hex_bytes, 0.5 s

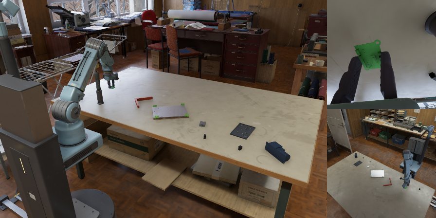R -408 693 1799, 1 100 0, -51 0 -86, 31. Base. Camera 1543, -1 44 90, 100 2 0

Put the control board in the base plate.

D117497D27FD7FBAFCB4E800800800
